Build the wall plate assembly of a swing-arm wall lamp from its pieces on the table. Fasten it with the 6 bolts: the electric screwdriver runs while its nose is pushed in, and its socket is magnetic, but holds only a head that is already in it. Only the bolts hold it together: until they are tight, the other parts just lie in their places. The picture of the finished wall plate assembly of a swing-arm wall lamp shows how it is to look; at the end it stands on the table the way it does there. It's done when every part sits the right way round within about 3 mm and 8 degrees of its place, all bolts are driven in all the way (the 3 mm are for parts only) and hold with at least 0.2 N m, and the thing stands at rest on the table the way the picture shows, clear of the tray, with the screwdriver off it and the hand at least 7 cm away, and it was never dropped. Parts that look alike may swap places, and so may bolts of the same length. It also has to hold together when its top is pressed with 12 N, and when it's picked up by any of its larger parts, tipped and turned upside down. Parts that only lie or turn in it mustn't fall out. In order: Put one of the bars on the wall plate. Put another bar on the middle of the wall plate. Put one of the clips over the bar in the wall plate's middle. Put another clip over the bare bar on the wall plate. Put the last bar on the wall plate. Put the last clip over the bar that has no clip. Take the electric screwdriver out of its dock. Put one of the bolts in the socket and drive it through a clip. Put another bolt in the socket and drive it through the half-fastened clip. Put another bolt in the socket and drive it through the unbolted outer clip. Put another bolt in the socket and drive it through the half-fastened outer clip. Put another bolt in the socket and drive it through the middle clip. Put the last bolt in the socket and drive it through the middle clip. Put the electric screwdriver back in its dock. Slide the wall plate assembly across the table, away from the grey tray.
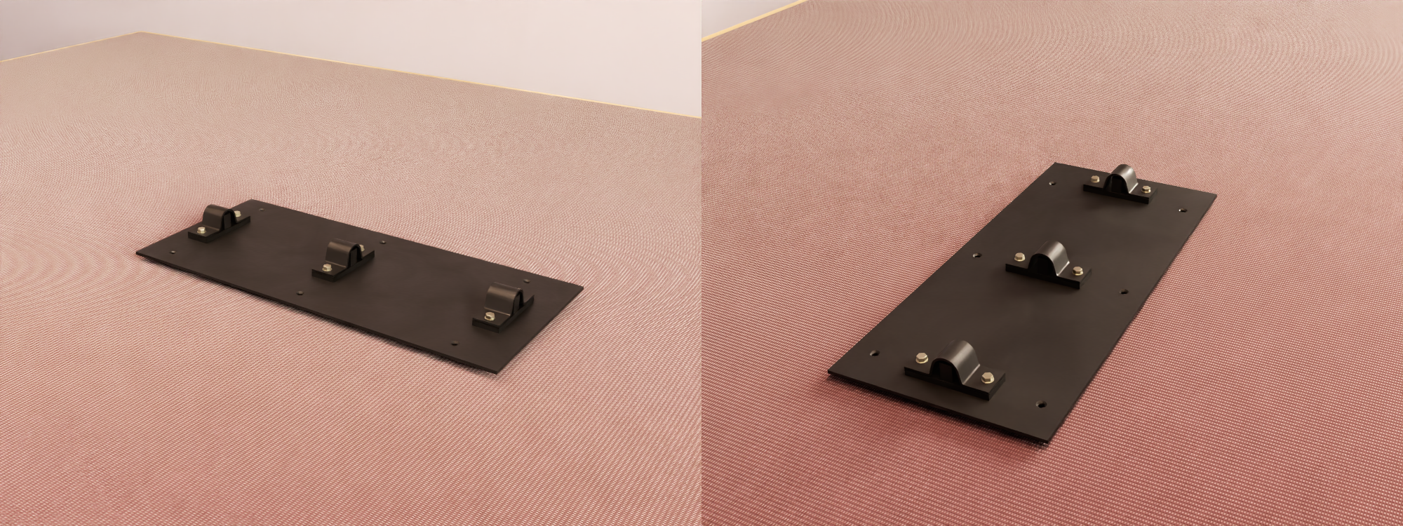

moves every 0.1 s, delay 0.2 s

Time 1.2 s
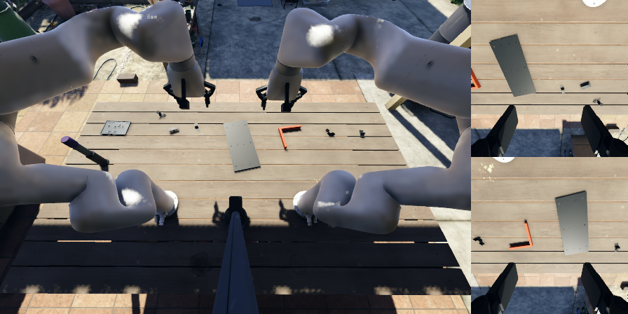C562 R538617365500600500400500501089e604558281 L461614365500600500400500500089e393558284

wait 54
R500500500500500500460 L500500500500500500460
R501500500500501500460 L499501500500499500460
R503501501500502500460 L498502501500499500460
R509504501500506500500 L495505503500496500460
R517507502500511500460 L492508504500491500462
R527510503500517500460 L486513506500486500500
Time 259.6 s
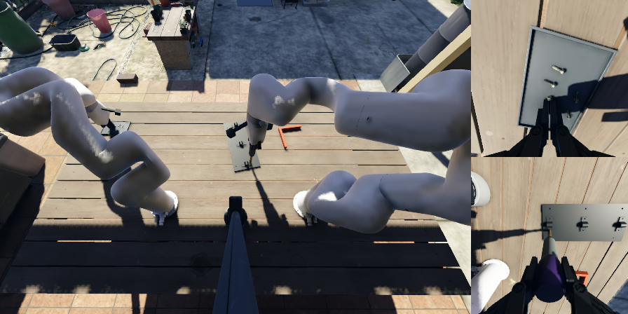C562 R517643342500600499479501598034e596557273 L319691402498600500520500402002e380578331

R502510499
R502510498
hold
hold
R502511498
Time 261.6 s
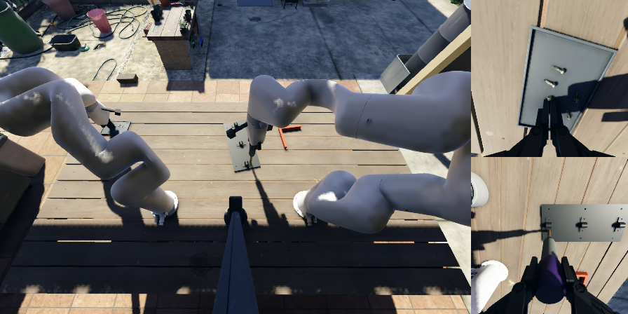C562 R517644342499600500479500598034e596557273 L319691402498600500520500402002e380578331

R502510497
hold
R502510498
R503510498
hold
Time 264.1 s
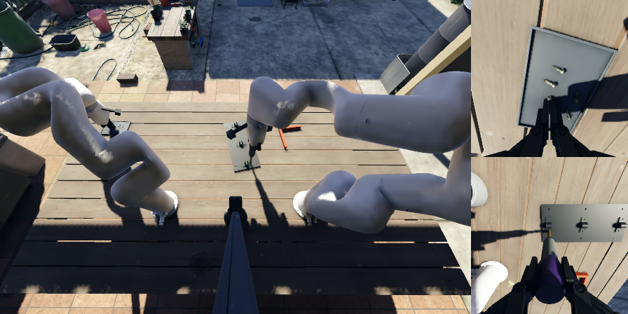C562 R517644342499600500479500598034e596557273 L319691402498600500520500402002e380578331

hold
hold
R502508498
hold
hold
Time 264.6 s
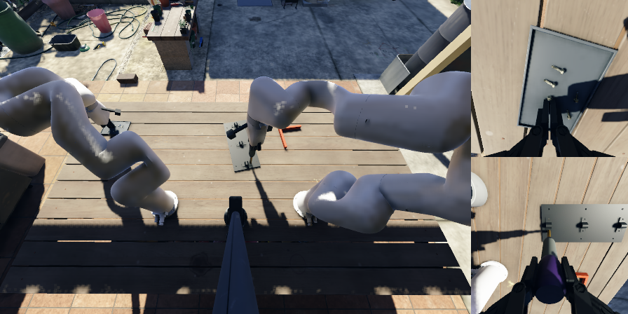C562 R517645342499600500479500598034e596557273 L319691402498600500520500402002e380578331

hold
hold
R503508497
hold
hold
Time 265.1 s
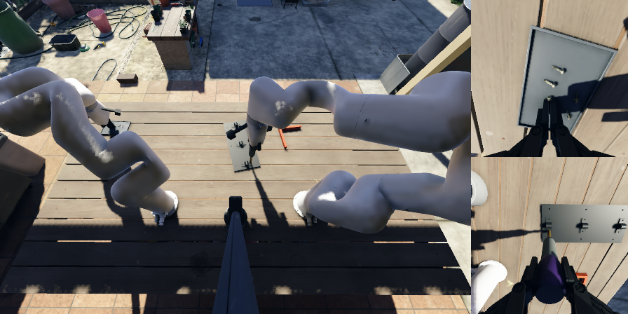C562 R517645342499600500479500598034e596557273 L319691402498600500520500402002e380578331

hold
R502509498
hold
hold
hold
hold
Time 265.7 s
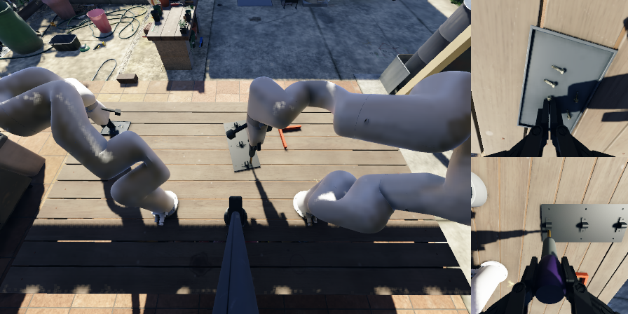C562 R517645342499600500479500598034e596557273 L319691402498600500520500402002e380578331

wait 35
L500501499
R502508498 L500500499
R502506498 L500496499
R502504498 L501489500
R502501498 L502481502
R502497498 L506477501499501499500
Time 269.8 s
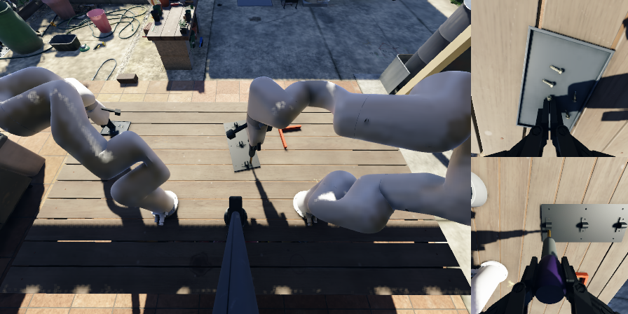C562 R517644342499600500479500598034e596557273 L319689401498600499520500402002e380577330

R502493499 L514479499497503498500
R500486499 L525483498496505496500
R498476500499501499500 L539489498494508494500
R497474501500502500500 L547494498493510493500
R496476503501504501500 L553497497492511492500
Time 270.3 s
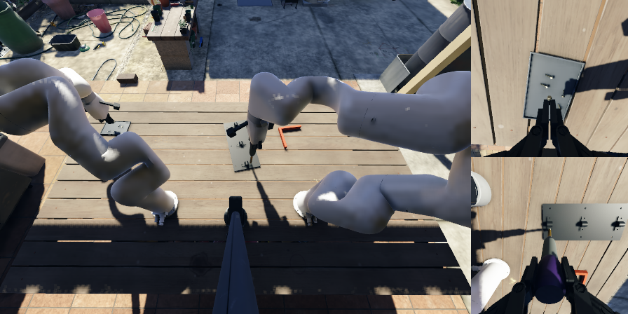C562 R517637342500600499480500598034e597557272 L333679401504600493510492401002e386571327

R494480505501508501500 L555498496491511491500
R491484507502512502500 L556498497492512490500
R490488508503514502500 L556499497492512489500
R489491508503515503500 L555500497493511489500
R488492508503516503500 L556500497493511489500
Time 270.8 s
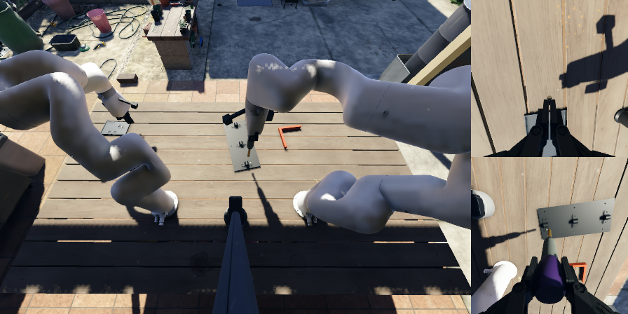C562 R514629345497600503497497600034e595557272 L360678399516596477488479403002e391569328

R488492509503516504500 L556500496493511488500
R488491509502516504500 L555500497494510488500
R488492509502516504500 L554499498494510487500
R488491509503516504500 L556499498494511487500
R488491508502516504500 L555499497495510487500
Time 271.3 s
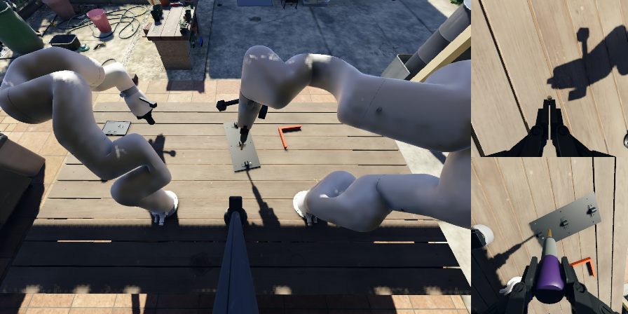C562 R507625349492599509528494596034e592556273 L391678397530587462464474411002e395570331

R488491509502516505500 L555499497496509487500
R488492509502516505500 L555500496496509487500
R488492508502516505500 L557499496496509486500
R489492509502516505500 L557499496496509485500
R489491509502516506500 L553499496496508485500
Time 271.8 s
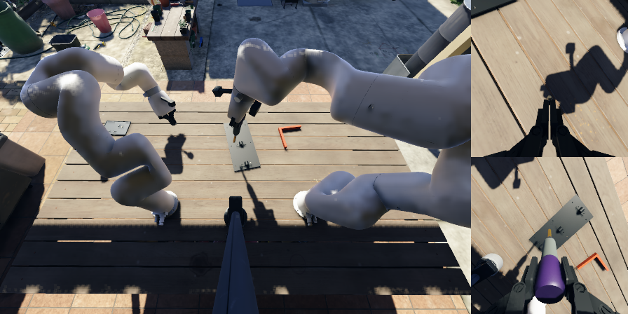C562 R500620355487598516559494580034e588556274 L425677395543573447440479423002e397574337

R489492509501516506500 L553498496496507485500
R488492508501515506500 L554498497497507485500
R488492510501516506500 L555497496497507485500
R488492509501515506500 L549496495498505487500
R488492508501515506500 L542496492498503490500
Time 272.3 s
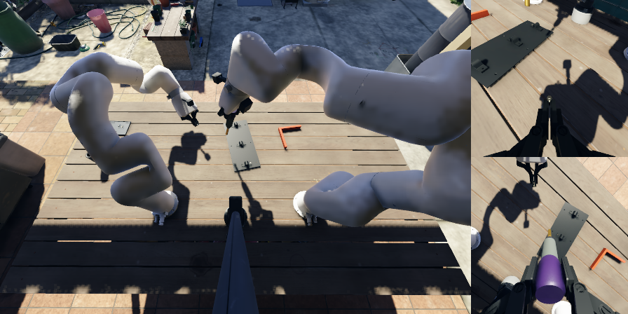C562 R494617359483596522579500561034e585555275 L452676393552557436426492433002e398582346

R489495507500514506500 L534495487499502493500
R490500507500511505500 L526494484500501496500
R491504507501508504500 L520492483
R493508505501505503500 L516493483
R496510504 L511495486
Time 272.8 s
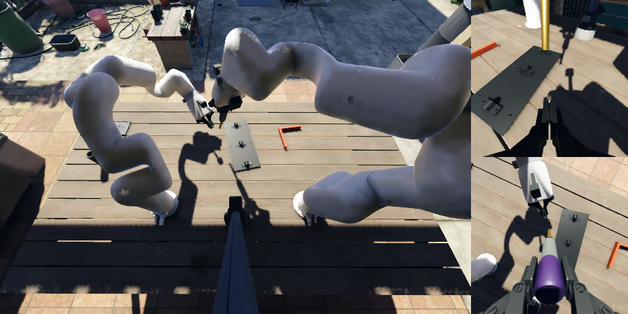C562 R488616364479594528591508540034e582555278 L470672385555550433423500436002e401581346

R497509503 L508497489
R498504501 L503498495
L501499498
hold
R500499500
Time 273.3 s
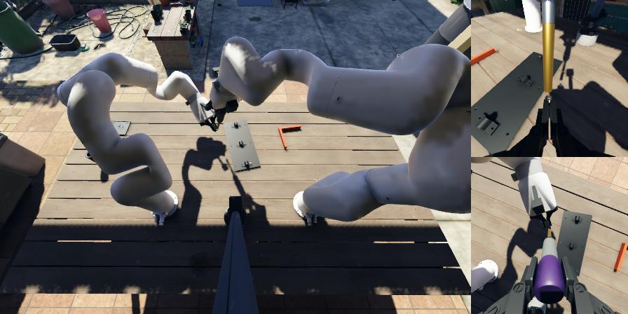C562 R487620365479594528592509539034e581554279 L473671381555550434423500436002e402578343

hold
hold
R500499500
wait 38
L501499500
L502496500
L502494500
L501493500
L501495499
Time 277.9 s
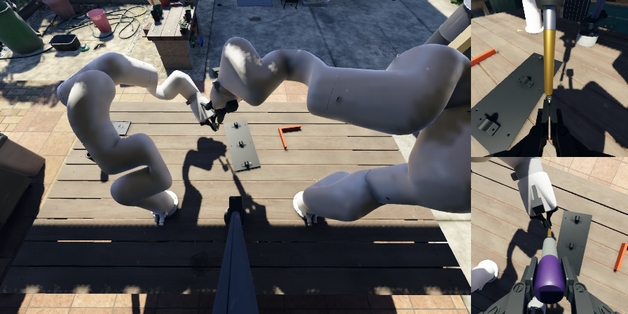C562 R487620365479594528592509539034e581554280 L474670381555550434423500436002e402577343

L501496499
hold
R500499500500501500500 L500498500
hold
hold
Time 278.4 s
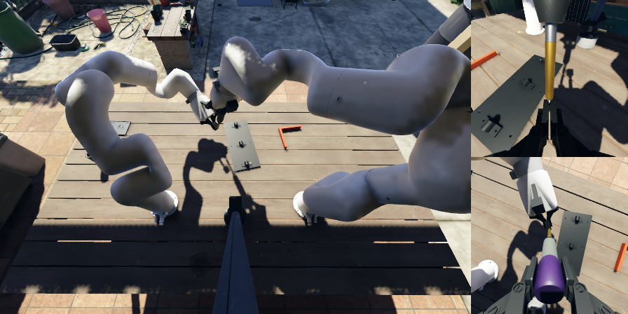C562 R487619365479594528592509538034e581554279 L474668381555550434423500436002e403576342

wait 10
R499500501500499500500
R499500501501496499500
R499500500502490497500
R499500499504486496500
R499500500504484496500
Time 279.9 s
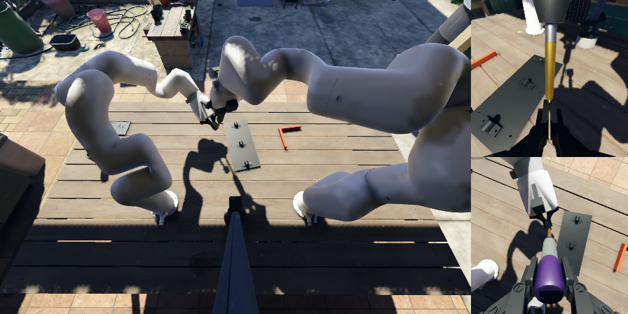C562 R487619365479594528590507543034e581554280 L474668381555550434423500436002e403576342

R500500500504483495500
R500499501504483495500
R500499500504483495500
R500499500504483495500
R499499500504483495500
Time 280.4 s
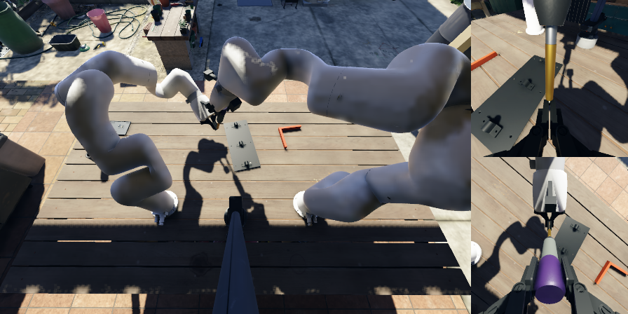C562 R486620365479594528572496569034e581554281 L474668381555550434423500436002e403576342

R500499500504483495500
R500499500504484496500
R500500500504484495500
R500500500504483495500
R501500500504483495500
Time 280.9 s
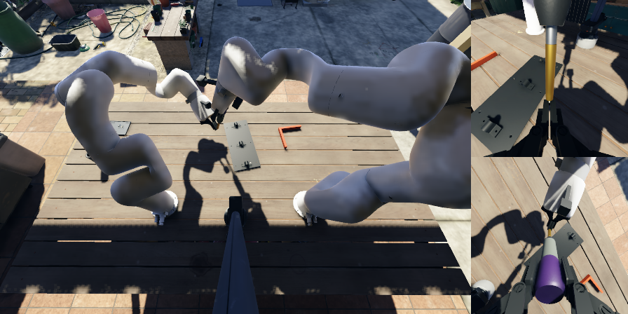C562 R486620365479594527545485588034e582554282 L474668381555550434423500436002e403576342

R500499499504483495500
R500499500504483495500
R500499500504484495500
R500499500504483495500
R500499500504483495500
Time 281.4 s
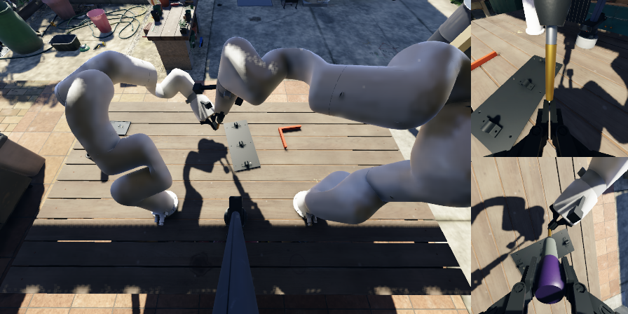C562 R486620365478594527509475596034e583554282 L474668381555550434423500436002e403576342

R500499500504484495500
R500499500503487496500
R500500500502493498500
hold
L500500500
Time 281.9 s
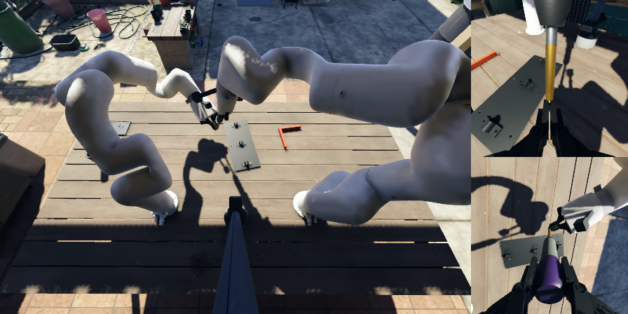C562 R486620365479594526483470594034e583554283 L474668381555550434423500436002e403576342

hold
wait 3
L500500500500500500514
L500500500500500500504
hold
hold
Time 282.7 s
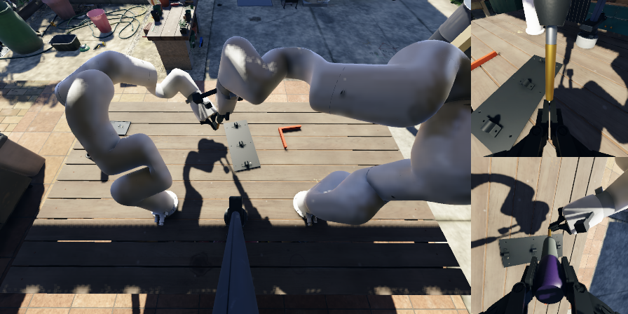C562 R486620365479594526483470594034e583554283 L474668381555550434423500436008e403576342

hold
hold
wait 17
L500500501
R500498500 L499501502
R500496499 L495501506
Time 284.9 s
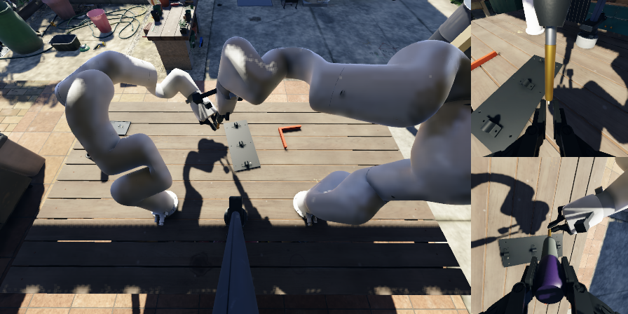C562 R486620365479594526483470594034e583554283 L474668381555550434423500436010e403576342

R501494498 L490502511
R503495496500500499500 L483503517499498502500
R506497493499500499500 L477504519497496506500
R511501487496500497500 L472504519494492512500
R517504482494500496500 L470505513491488518500
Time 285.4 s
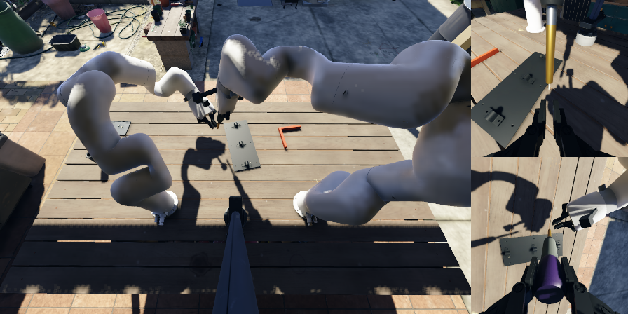C562 R487618363480594526482470594034e584554281 L469669386555551434425497434010e401580345

R521509477493500494500 L468505509488482524500
R522512474492500494500 L466503507487478527500
R523515471491499493500 L464503505486476529500
R523514473491500493500 L465502504486475529500
R522515475492500493500 L465502504487474529500
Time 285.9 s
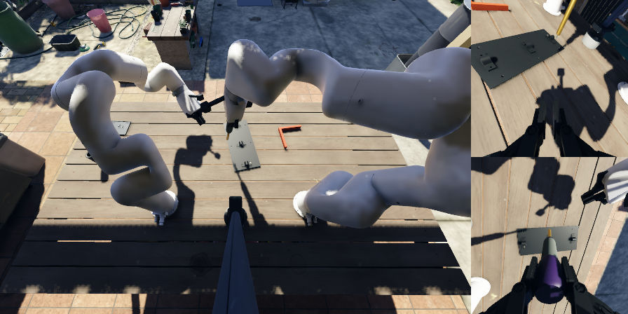C562 R497623351488598514480484597034e589555276 L451672393553560440458457420010e402576341

R518514479493500494500 L464502504488473527500
R512515484494500496500 L465501503488472526500
R507514491497500498500 L464500503488471525500
R504515496498500499500 L465501503489470525500
R501514499499500499500 L465503503489469524500
